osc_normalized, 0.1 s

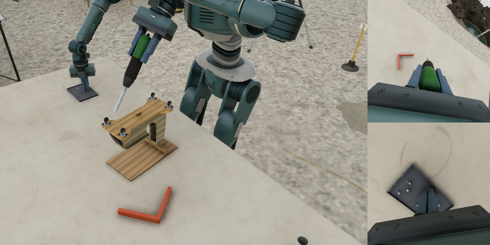R 459 -422 15, -1 0 -100, -88 47 1, 2. L 507 215 432, 65 6 -75, 31 -93 18, 34. Base. Camera 899 927 800, -49 -64 -60, -79 61 0

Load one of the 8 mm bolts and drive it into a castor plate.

[0.000, 0.000, 0.000, 0.000, 0.000, 0.000, 1.00, -0.010, -0.057, 0.011, 0.098, -0.175, -0.174, 1.00, 0.000, 0.000, 0.000]
